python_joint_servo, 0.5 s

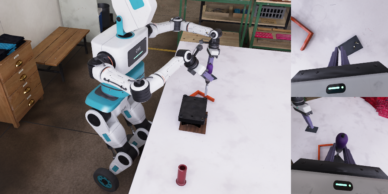R joints 93 20 -81 97 -104 58 -155, 529 112 1013, 39 60 -70, 84 -55 0, 29. L joints 60 74 -57 90 -91 93 -137, 437 452 841, -2 -13 -99, -49 87 -10, 10. Torso joints 299. Base. Camera 853 -1211 1883, -38 70 -61, 88 48 0
right.servo_j([1.620, 0.342, -1.406, 1.693, -1.809, 1.012, -2.709])
right.gripper.move(0.029)
left.servo_j([1.047, 1.285, -0.999, 1.563, -1.586, 1.620, -2.396])
left.gripper.move(0.010)
torso.move(0.299)
base.move(0.000, 0.000, 0.000)

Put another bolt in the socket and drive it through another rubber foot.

right.servo_j([1.621, 0.343, -1.405, 1.695, -1.809, 1.012, -2.707])
right.gripper.move(0.000)
left.servo_j([0.945, 1.382, -1.066, 1.632, -1.804, 1.430, -2.717])
